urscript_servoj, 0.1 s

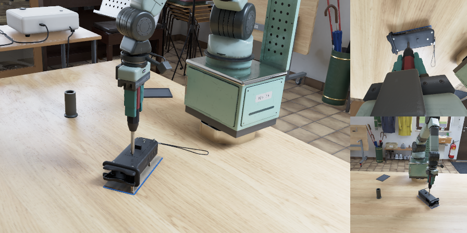R joints -22 32 -14 115 13 34 57, 423 49 957, 0 0 -100, -85 -53 0, 30. Camera 1019 914 1405, -59 -70 -40, -78 63 6
servoj([-0.3822, 0.5643, -0.2440, 2.0145, 0.2266, 0.5901, 1.0004])
rq_move(174)

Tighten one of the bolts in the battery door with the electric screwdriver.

servoj([-0.3794, 0.5723, -0.2405, 2.0169, 0.2300, 0.5831, 0.9972])
rq_move(255)
